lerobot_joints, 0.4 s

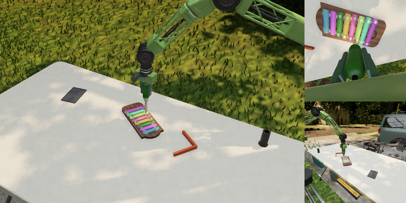R joints -5 62 76 0 43 -58, 1032 90 152, 0 0 -100, 89 -45 0, 36. Torso joints 791. Base. Camera 812 1473 1123, 11 -80 -59, -99 -14 1
{"j1.pos": -5.3, "j2.pos": 61.5, "j3.pos": 75.5, "j4.pos": -0.2, "j5.pos": 43.3, "j6.pos": -58.1, "grip.pos": 34, "t1.pos": 790.9, "forward.pos": 0.0, "left.pos": 0.0, "turn_left.pos": 0.0}

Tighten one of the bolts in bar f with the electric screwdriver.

{"j1.pos": -6.5, "j2.pos": 60.8, "j3.pos": 77.0, "j4.pos": -0.2, "j5.pos": 42.6, "j6.pos": -56.9, "grip.pos": 20, "t1.pos": 791.0, "forward.pos": 0.0, "left.pos": 0.0, "turn_left.pos": 0.0}
